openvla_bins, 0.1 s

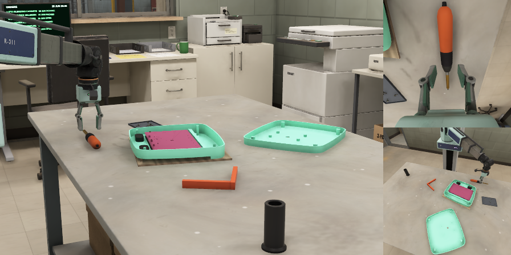R -336 -7 1832, -2 97 26, -93 7 -37, 48. Base. Camera 473, -1 -97 -23

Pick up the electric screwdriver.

129 128 126 127 128 127 127 128 128 128
